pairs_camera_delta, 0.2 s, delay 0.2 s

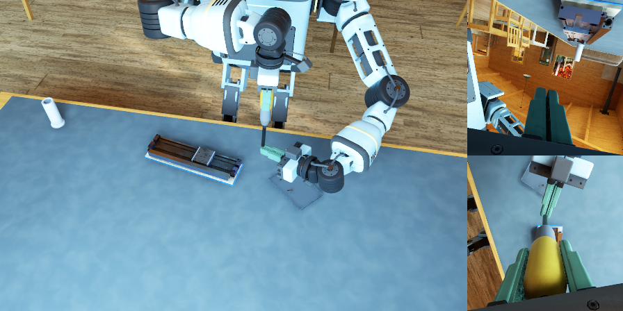R 85 -142 1025, 0 65 76, -12 75 -65, 34. L 94 -16 1163, -79 -34 50, -59 62 -52, 2. Base. Camera 1013, -1 -65 -76

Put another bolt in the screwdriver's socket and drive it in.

R: position x=+0 y=-1 z=-1 rotation rx=-0.1 ry=+0.2 rz=-0.1 grip=-34 | L: position x=+0 y=+0 z=+1 grip=+10 | base forward=+0 left=+0 turn_left=+0.0
